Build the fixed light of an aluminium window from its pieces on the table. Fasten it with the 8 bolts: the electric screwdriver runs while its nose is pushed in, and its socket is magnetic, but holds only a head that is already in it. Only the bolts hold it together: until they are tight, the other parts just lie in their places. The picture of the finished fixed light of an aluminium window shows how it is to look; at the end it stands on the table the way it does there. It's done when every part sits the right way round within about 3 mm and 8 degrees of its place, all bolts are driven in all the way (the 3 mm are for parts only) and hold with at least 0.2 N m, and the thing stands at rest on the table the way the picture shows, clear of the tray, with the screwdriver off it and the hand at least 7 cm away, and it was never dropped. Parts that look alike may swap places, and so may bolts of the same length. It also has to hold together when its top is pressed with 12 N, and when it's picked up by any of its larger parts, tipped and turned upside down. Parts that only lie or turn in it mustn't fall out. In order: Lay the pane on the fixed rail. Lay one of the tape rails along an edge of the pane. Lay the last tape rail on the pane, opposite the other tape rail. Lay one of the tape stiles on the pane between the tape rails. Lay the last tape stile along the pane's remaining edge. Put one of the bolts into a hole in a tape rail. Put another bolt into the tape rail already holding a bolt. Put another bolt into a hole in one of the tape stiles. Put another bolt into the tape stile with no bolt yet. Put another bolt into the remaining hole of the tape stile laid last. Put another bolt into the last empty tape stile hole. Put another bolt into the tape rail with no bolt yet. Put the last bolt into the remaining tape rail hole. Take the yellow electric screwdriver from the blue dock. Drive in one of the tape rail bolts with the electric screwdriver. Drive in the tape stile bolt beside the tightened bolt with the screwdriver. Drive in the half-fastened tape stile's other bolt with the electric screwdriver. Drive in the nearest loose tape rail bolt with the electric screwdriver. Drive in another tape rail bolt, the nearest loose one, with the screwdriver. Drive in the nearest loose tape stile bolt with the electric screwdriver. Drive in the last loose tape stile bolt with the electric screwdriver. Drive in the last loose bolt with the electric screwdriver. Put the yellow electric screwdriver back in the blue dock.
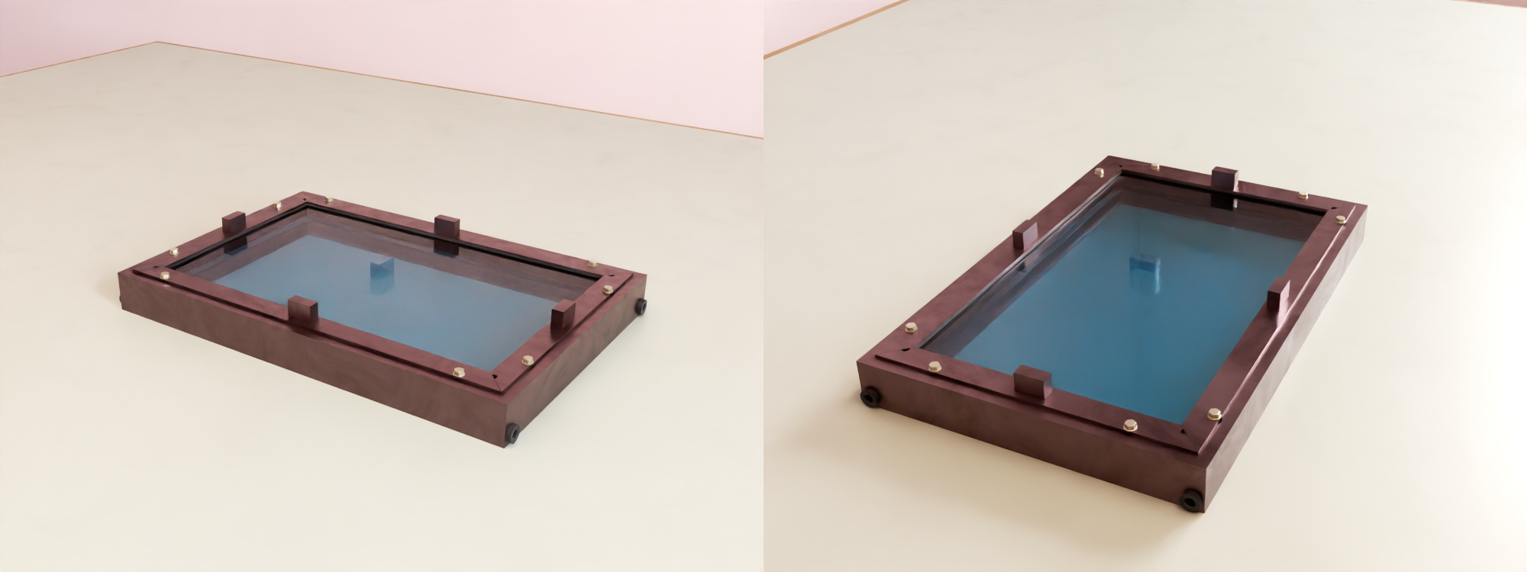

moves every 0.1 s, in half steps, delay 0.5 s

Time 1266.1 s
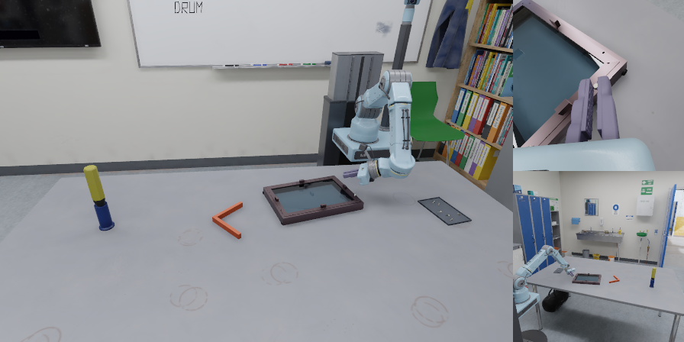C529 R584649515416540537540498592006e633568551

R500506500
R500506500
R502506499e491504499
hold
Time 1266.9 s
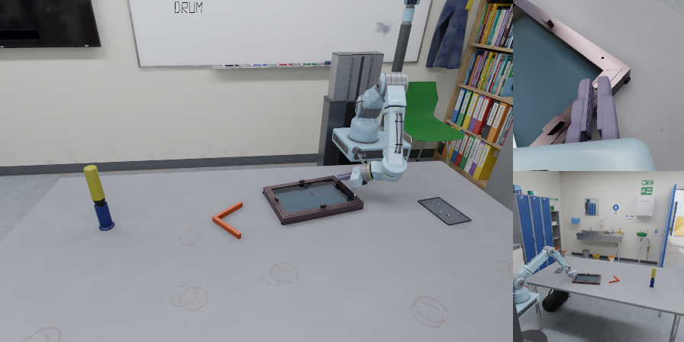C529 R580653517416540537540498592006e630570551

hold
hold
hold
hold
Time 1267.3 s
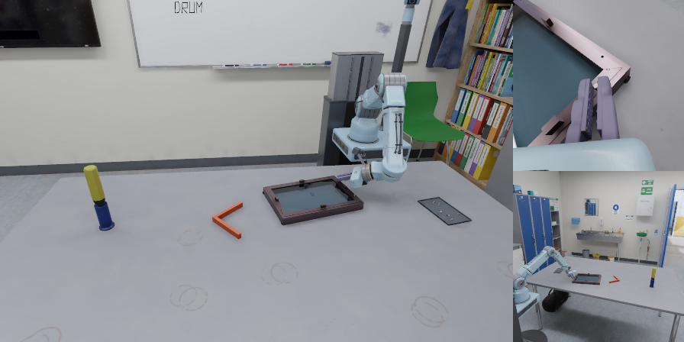C529 R580653517416540537540498592006e630570551

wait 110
R500502500
R499506498
hold
R500502500500500500505
hold
hold
hold
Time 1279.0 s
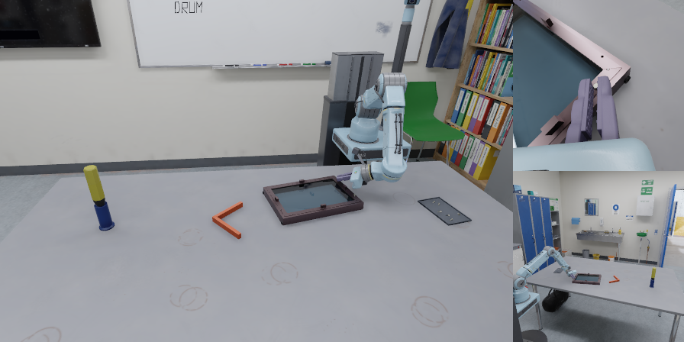C529 R580654517416540537540498592006e630571550

hold
R501498502
R503496501
R506492500
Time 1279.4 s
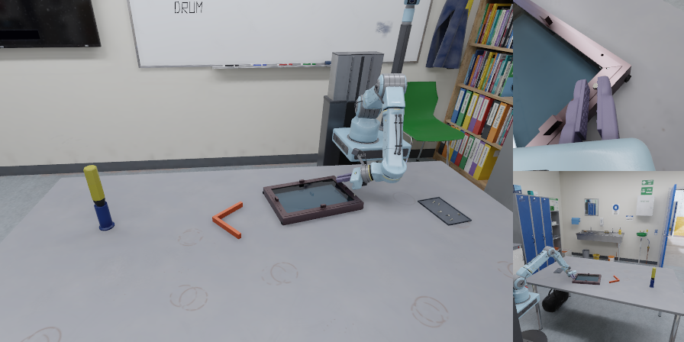C529 R580654517416540537540498592012e630571550

R508488499
R506488500
R506488498
R505490496497502499500
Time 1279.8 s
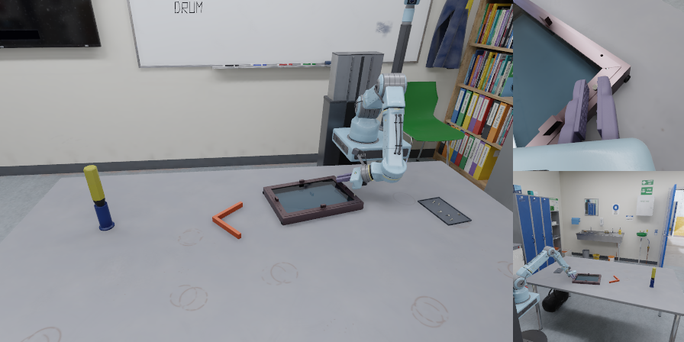C529 R581654517416540537540498592012e630571550

R509490495492504501500
R521492488477510502500
R537496479464516501500
R544500475456522502500
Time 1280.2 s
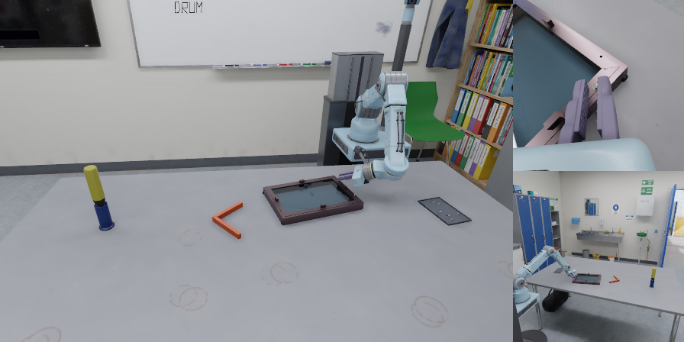C529 R582651517416540537540498592012e631569551

R549504471451526502500
R554506467447528501500
R555506466447530501500
R556508468449532502500e503504497
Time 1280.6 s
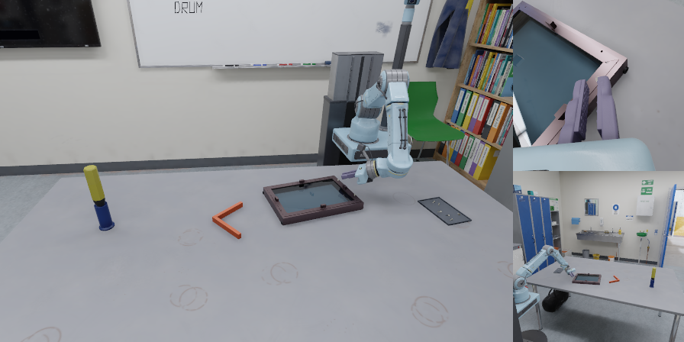C529 R587649514419546536546513588012e632567552

R555508470451534502500
R553508471452536499500
R556506468452538497500
R556506468454538496500
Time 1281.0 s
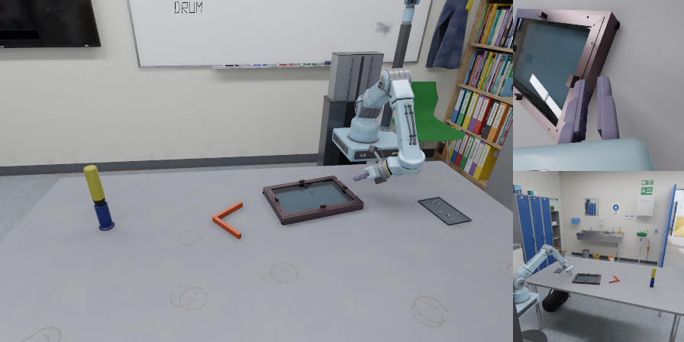C529 R598650507425558532562544565012e634567552

R552504469456538498500
R554504467456542498500
R555504466457544495500
R558504467459546494500
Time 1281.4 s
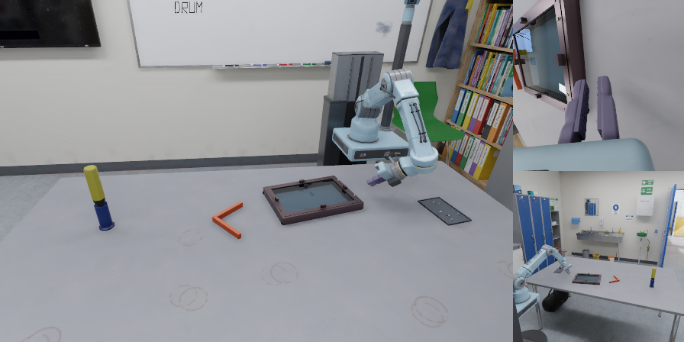C529 R612652499435571528576562520012e636568551

R556504472462544495500
R555506470463546493500e506514493
R556504468463548493500
R555504466465550492500
